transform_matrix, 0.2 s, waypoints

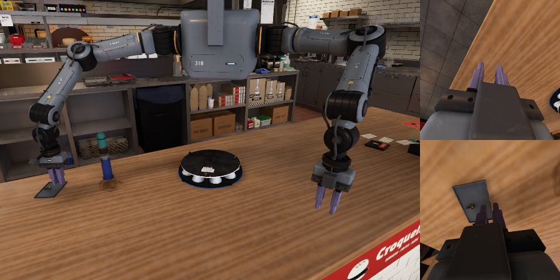R 413 -598 44, 0 0 -100, -25 97 0, 15. L 522 398 147, 6 -3 -100, -46 -89 0, 28. Base. Camera 1170 194 597, -91 -18 -38, -20 98 0
right matrix: -0.967 -0.254 0.000 0.413 -0.254 0.967 -0.005 -0.598 0.002 -0.004 -1.000 0.044; gripper: 0.015
left matrix: 0.886 -0.460 0.059 0.522 -0.459 -0.888 -0.032 0.398 0.067 0.001 -0.998 0.147; gripper: 0.028
base: 0.000 0.000 0.000

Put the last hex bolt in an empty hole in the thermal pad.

right matrix: -0.967 -0.255 0.001 0.413 -0.255 0.967 -0.006 -0.598 0.001 -0.006 -1.000 0.030
left matrix: 0.886 -0.460 0.059 0.522 -0.459 -0.888 -0.032 0.398 0.067 0.002 -0.998 0.147
